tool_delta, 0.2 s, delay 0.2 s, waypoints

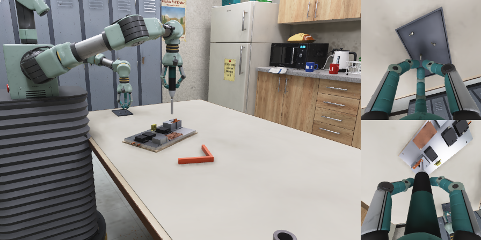R -36 184 1253, -1 100 5, -94 -3 34, 24, tips 0 -23 146, 23 14 146, -10 5 146. L -344 382 1666, 0 100 0, -81 -1 -59, 7, tips 0 12 147, 10 -6 146, -10 -6 146. Base. Camera 421, 0 27 96, 100 -1 0

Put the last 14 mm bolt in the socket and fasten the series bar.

R500500499500500500485t500530482i464476472m535482467 L500501510500500500501t500500500i500500500m500500500 B500501500
